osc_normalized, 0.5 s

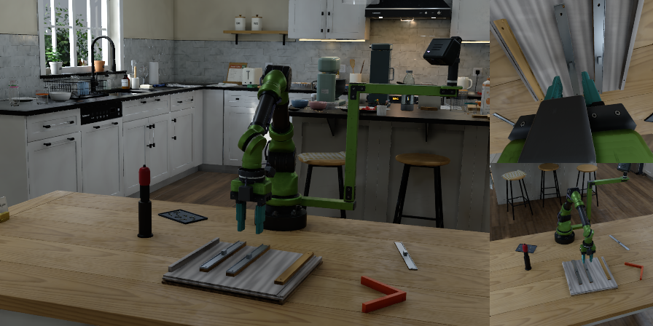R 439 36 872, 0 0 -100, -8 -100 0, 40. Camera 1947 514 1327, -93 -31 -18, -31 95 2

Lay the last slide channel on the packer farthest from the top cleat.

[-0.173, 0.265, 0.063, 0.001, -0.003, 0.057, 0.36]
